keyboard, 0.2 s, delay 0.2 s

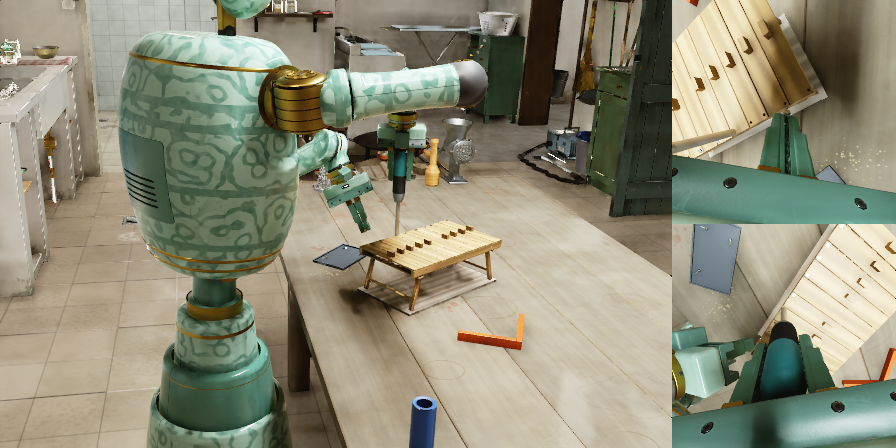R 164 477 1685, 1 100 1, 100 -1 -4, 31. L 83 598 1652, 43 86 -28, -90 45 1, 2. Base. Camera 1507, 1 34 94, 100 -2 0

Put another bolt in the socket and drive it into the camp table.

R> x31 L> d6 f8 s16 k2 q2
